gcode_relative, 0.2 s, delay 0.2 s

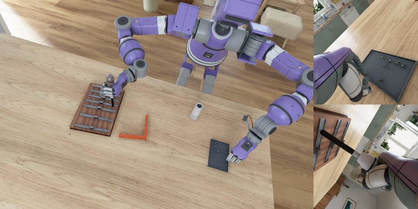R 556 -476 173, 31 -95 -9, 95 31 -7, 0, tips 36 64 102, 20 37 69, 5 36 69, -9 32 64. L 609 204 24, 5 -3 -100, -87 49 -5, 1, tips 18 -35 106, 18 -59 108, 6 -44 74, -10 -40 66. Base. Camera 1077 -156 902, -59 -5 -81, -26 96 13

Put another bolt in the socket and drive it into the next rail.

T1 G91 G1 X-6.4 Y-5.0 Z-2.9
T2 G91 G1 X0.0 Y0.0 Z0.0 A0.0 B0.0 C0.0 S1.3
